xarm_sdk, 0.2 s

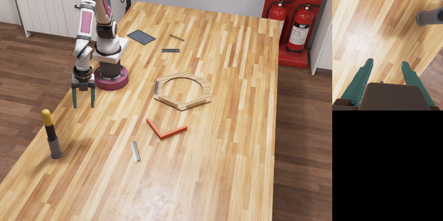R 35 -370 154, -9 -6 -99, -90 -42 11, 56. Camera 603 -1361 1107, -17 73 -66, 97 25 2
arm.set_servo_cartesian([34.6, -370.0, 154.0, 173.9, -1.0, -64.7])
arm.set_gripper_position(595)

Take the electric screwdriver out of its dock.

arm.set_servo_cartesian([2.9, -404.5, 163.8, 176.7, -11.2, -82.0])
